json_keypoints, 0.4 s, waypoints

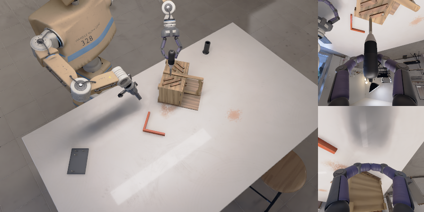R 404 -51 840, 8 36 -93, -90 43 9, 0, tips 0 -7 129, 0 6 130. L 553 76 1138, 40 -51 -76, 78 63 -1, 28, tips 0 22 145, 0 -23 146. Base. Camera 996 -780 2135, -28 47 -84, 85 52 0
{"right": {"points": [394.7, -93.6, 951.2, 413.2, -54.8, 838.7, 395.2, -46.2, 840.5], "thumb": [0.0, -7.0, 129.1], "index": [0.0, 5.8, 130.0]}, "left": {"points": [505.7, 136.9, 1229.6, 572.1, 91.1, 1137.6, 534.7, 61.1, 1138.1], "thumb": [0.0, 21.8, 145.3], "index": [0.0, -22.7, 146.3]}, "base": [0.0, 0.0, 0.000]}

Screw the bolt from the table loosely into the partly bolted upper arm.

{"right": {"points": [360.9, -125.4, 962.9, 397.2, -42.4, 883.6, 378.7, -35.0, 885.4], "thumb": [0.0, -3.8, 127.2], "index": [0.0, 2.0, 128.0]}, "left": {"points": [440.5, 106.8, 1260.0, 492.7, 47.7, 1168.1, 464.4, 30.9, 1168.7], "thumb": [0.0, -7.1, 131.4], "index": [0.0, 17.5, 124.6]}, "base": [0.0, -0.1, 0.000]}
